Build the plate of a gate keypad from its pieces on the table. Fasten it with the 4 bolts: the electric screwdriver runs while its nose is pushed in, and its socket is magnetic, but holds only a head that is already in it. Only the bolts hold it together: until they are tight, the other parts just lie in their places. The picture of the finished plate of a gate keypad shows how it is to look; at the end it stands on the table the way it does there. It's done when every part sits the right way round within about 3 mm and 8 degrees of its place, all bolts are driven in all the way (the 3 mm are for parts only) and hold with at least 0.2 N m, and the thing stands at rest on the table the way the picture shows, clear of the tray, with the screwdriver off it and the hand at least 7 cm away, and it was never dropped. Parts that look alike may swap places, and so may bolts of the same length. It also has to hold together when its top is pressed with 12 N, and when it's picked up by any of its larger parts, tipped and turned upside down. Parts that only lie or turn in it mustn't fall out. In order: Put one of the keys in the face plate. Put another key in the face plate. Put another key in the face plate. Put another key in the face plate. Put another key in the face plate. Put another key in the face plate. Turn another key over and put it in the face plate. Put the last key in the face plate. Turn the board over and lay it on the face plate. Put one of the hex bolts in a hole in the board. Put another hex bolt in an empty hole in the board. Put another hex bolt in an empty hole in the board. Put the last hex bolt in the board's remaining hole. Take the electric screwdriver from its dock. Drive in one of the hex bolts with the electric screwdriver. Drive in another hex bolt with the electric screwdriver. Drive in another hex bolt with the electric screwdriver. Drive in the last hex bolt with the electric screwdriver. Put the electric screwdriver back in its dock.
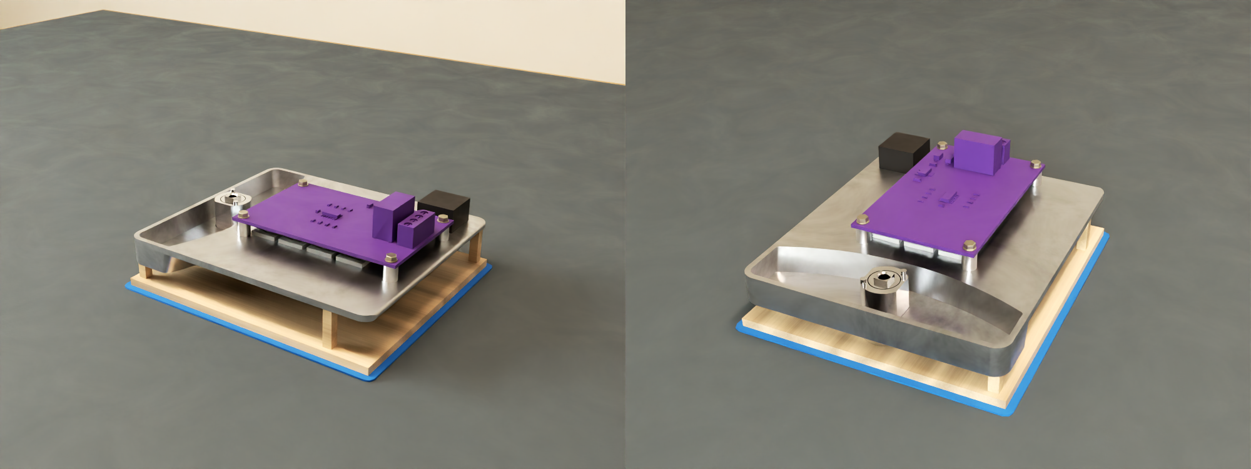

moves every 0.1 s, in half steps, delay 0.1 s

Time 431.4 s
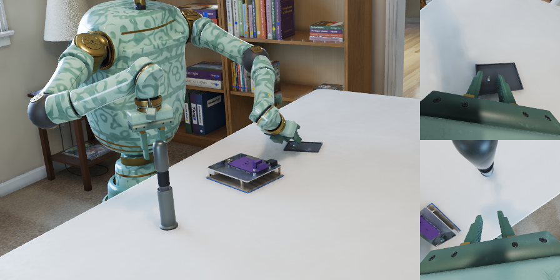C519 R452638617500600505408502460033e384605627 L553670714549567556577497436032e530609749

L501502503
L501504503
L500506504499502502500e503496499
L503506503
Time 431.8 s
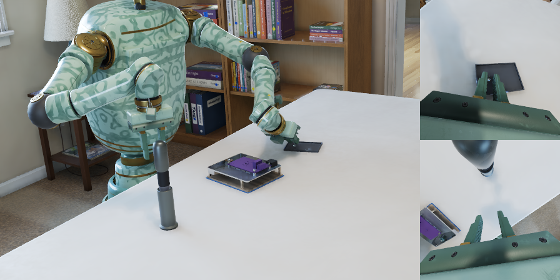C519 R452638617500600505408502460033e384605627 L553671714549567556577498436013e530608749

L503504503
L501506503
L501506503
L499506502
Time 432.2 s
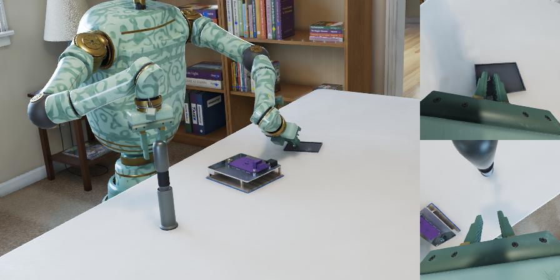C519 R452638617500600505408502460033e384605627 L553672715549568555577498436013e530609749

L499506502
L498506499
L500506500
L500506500
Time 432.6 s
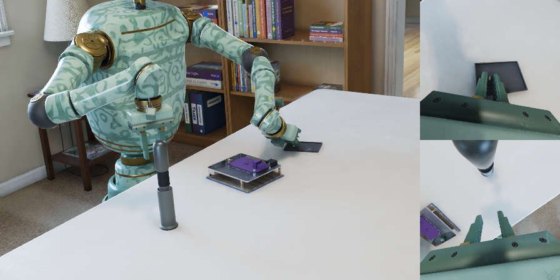C519 R452638617500600505408502460033e384605627 L554673715549567555577498436013e529610749

L497498501
hold
hold
L499500502
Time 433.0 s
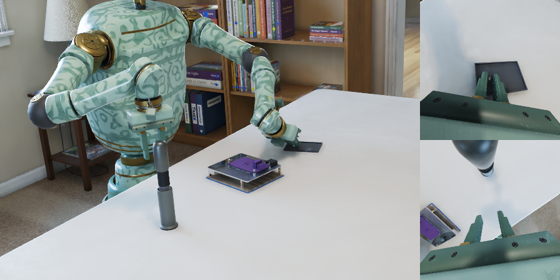C519 R452638617500600505408502460033e384605627 L553673715549568555577498436013e529610749

hold
hold
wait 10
L500498500500500500496
hold
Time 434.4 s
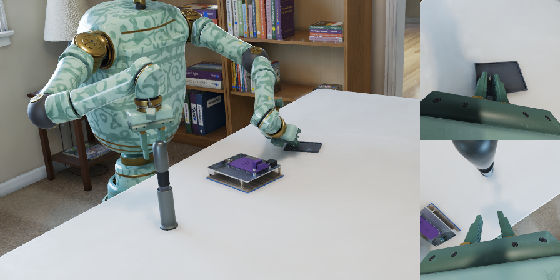C519 R452638617500600505408502460033e384605627 L553673715549568555577498436008e529610749

L500500500500500500497
hold
L497500501
hold
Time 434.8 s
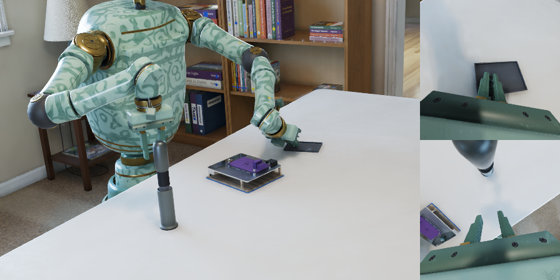C519 R452638617500600505408502460033e384605627 L553673715549568555577498436007e529610749

hold
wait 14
L493490495497500501500
L486478488495500502500
L472470473482498506500
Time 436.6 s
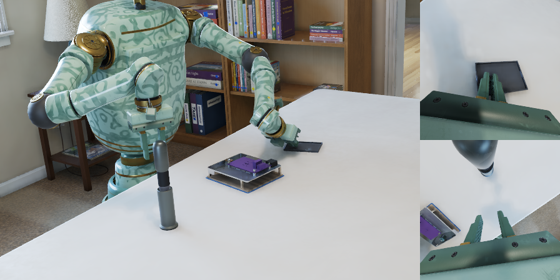C519 R452638617500600505408502460033e384605627 L552672714548568555576497436007e530608749

L458466456466496510500
L447468450455492514500
L444474448451490519500
L444478446450490522500
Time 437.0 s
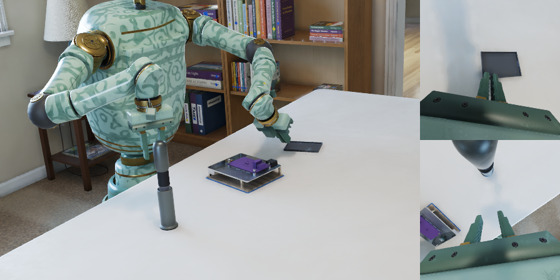C519 R452638617500600505408502460033e384605627 L543665705540584536579488440007e535602753

L445478445448490522500
L445480445449488524500
L445480445448488526500
L445480445449488529500
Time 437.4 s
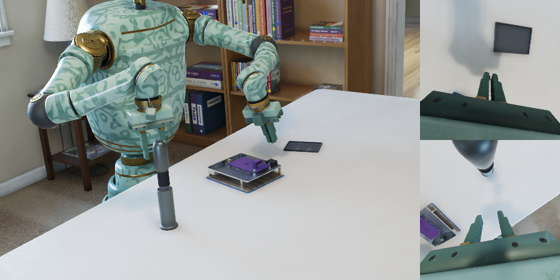C519 R452638617500600505408502460033e384605627 L531660694523597505586482453007e539604760

L445480445451488529500e504542536
L444484446453488530500
L442488446455488531500
L449498451460490529500
